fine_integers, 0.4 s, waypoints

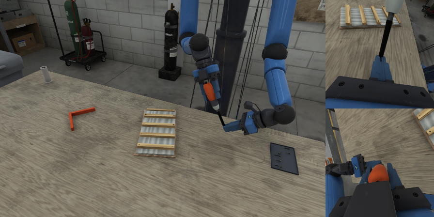R 496 56 210, 34 45 -83, 1 -88 -47, 39. L 497 141 77, 0 -81 -59, -100 0 1, 2. Base. Camera 1239 183 665, -74 -35 -58, -43 90 1
49602,5560,21047,-26162,1041,-4552,3887,49740,14080,7721,16630,-16506,8372,165,0,0,0

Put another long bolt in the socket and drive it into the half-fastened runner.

49612,5503,21186,-26151,1069,-4539,115,49820,13928,7905,16552,-16458,8455,37,9,-34,-3
